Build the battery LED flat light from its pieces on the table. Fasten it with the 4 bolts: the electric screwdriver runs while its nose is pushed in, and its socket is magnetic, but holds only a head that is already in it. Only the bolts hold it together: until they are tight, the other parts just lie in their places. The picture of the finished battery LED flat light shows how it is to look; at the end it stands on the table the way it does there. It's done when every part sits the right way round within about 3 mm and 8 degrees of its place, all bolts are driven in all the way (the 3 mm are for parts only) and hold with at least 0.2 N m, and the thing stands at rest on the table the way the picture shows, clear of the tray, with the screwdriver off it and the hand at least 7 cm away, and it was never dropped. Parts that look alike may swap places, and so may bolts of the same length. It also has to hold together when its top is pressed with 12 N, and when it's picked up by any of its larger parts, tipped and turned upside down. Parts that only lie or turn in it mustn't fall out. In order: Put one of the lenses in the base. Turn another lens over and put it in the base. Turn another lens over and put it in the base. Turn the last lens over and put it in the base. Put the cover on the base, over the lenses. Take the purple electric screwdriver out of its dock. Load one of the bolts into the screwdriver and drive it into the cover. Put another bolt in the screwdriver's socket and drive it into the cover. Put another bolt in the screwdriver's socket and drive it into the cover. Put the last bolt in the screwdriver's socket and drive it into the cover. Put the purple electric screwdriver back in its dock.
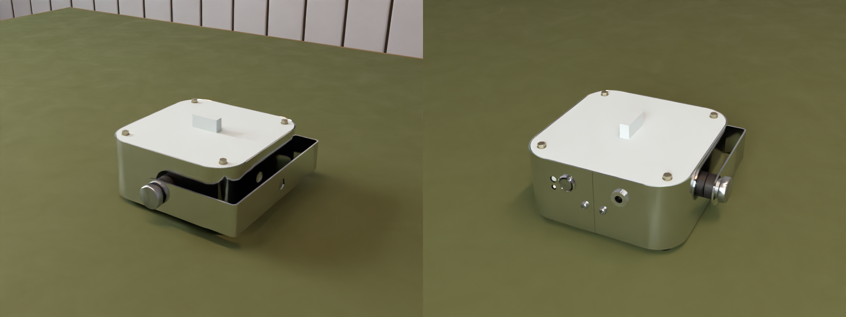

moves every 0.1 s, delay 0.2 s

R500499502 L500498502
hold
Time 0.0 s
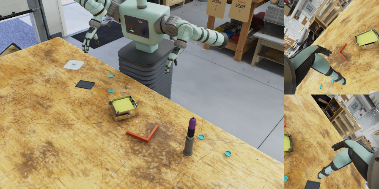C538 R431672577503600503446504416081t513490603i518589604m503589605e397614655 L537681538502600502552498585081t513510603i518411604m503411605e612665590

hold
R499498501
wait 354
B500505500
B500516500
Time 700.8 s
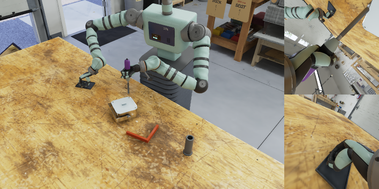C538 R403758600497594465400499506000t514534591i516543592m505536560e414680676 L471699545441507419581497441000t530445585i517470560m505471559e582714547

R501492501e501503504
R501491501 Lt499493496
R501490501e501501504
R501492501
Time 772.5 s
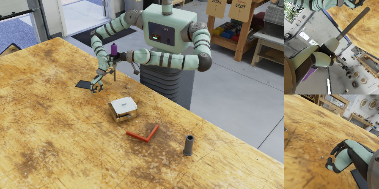C538 R430752577519593470416499446004t514527590i515552592m506536562e421697674 L453667534413506451550505413000t531445586i516470560m504471559e575663525

hold
Lm500491489
hold
Lt497493495i501491484
hold
R501499501
R501500500500501501500 Lm501491489
R502502498500502500500
R503505496500504500500
R503508494500506500500
R504509495500506500500 Lt498494496i502491484
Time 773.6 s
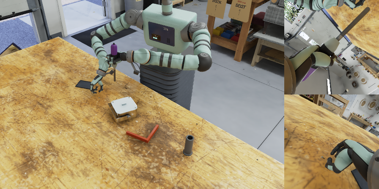C538 R430752576518593470415499447004t514527590i515552592m506536562e421698673 L453667534413506451550505413000t530445585i516470560m505471559e575663525

R505509496500505501500
R503507497500504501500
R501505499
R501503500
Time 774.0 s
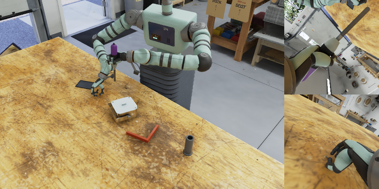C538 R432757574515594468411499454004t514527590i515552592m506536562e425704669 L452667534413506451550505413000t530445585i516470560m505471559e575663525

R501501500 Lm500490490
hold
hold
Rt500503500i500497500 Lm499491489
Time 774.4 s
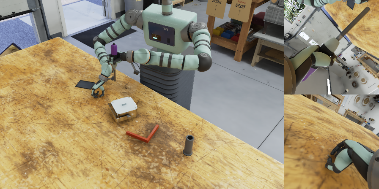C538 R432759573515594468410499456004t514527590i515552592m506536562e426706669 L453667534413506451550505413000t530445585i516470560m505471559e575663525

Rt500505500i500495500
hold
Ri501495500
Rt500502500i501495499
Rt500503500i501495499 Lt499494496
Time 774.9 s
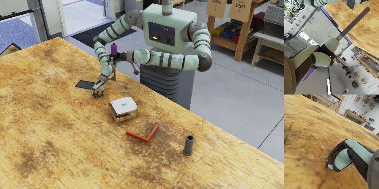C538 R432759573515594468410499456000t514531590i515548592m506536562e426706668 L453667534413506451550505413000t530445585i516470560m504471559e575663525

Rt500503500
Rt501499500i499500500
Rt501500499i500499499m500500499 Lm501491489
R501499501m500500498
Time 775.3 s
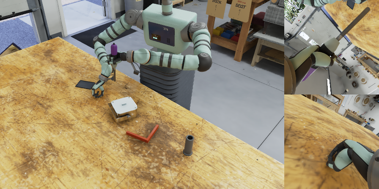C538 R432759573515594468410499456000t514533591i516544592m506536562e426706668 L453667534413506451550505413000t530445585i517470560m504471559e575663525

Rt500502499i500498499e498497498
Rm500500498
hold
R501497500
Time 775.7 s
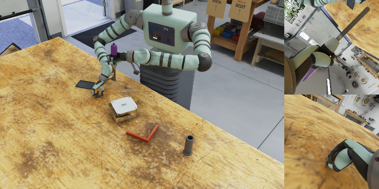C538 R432759573515594468410499456000t515533590i516544591m506537561e425705668 L453667534413506451550505413000t531445585i517470560m505471559e575663525

R501496500 Lt498493496
R501494501
R501492501
R501490501
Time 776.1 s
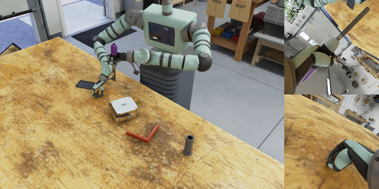C538 R432759573515594468410499456000t515533590i516544592m506537559e425705668 L453667534413506451550505413000t531445585i517470560m505471559e575663525

R501490501
R501493501 Lm499490490
hold
hold
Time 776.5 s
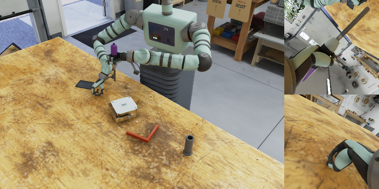C538 R432756573514594468410499456000t515533590i516544592m506537559e424704669 L453667534413506451550505413000t531445585i517470560m505471559e575663525

hold
hold
hold
Lm500491489
hold
Li501491484
hold
Lt497493496
Lm501491490
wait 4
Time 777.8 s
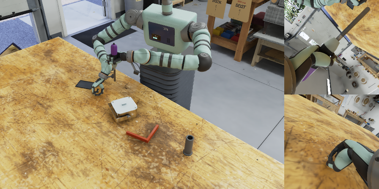C538 R432755573515594468410499456000t515533590i516544592m506537559e424703669 L453667534413506451550505413000t530445586i516470560m505471559e575663525

Li502491484
hold
hold
hold
Lm500491489
Lt498493496
hold
hold
hold
Lm499491489
hold
Lt499493495
hold
hold
hold
Lm500490490
hold
hold
Lm501491489
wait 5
Lt498493496
hold
hold
hold
Lm499490490
R501497501
R501491500
R502482500499499499500
